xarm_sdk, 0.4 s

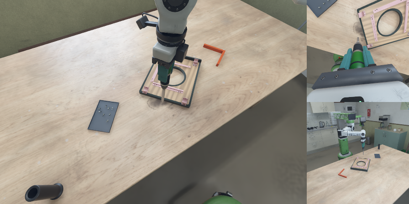R 737 -29 232, 1 1 -100, 51 -86 0, 31. Base. Head -31 59. Camera 500 160 560, 44 -27 -86, -52 -85 0
arm.set_servo_cartesian([737.0, -29.5, 232.3, 180.0, -0.9, 30.7])
arm.set_gripper_position(279)
base.move(0.0, 0.0, 0.0)
head.move(-31.3, 59.2)

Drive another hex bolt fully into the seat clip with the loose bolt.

arm.set_servo_cartesian([720.3, -123.9, 233.5, 180.0, -0.5, 50.3])
arm.set_gripper_position(4)
base.move(0.0, 0.1, 0.0)
